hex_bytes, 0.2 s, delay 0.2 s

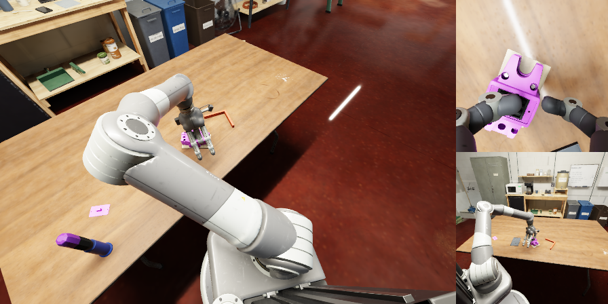R -137 686 566, 13 99 5, 36 0 -93, 24, tips 0 -25 158, 30 125 157, 0 22 160, -30 124 157. Base. Camera 763, 0 82 57, 100 0 0

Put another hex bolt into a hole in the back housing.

7988387E67EF7DC7FED7D800800800800800800800800800800800800800800800
